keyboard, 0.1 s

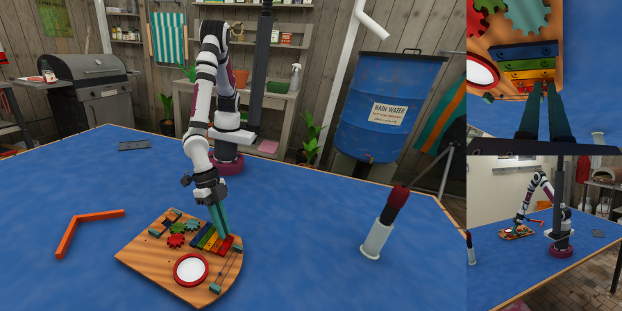R 6 441 415, 34 90 -28, 62 1 78, 10. Camera 485, 3 46 89, 100 -7 0

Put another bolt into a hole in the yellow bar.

> a2 r5 w1 l1
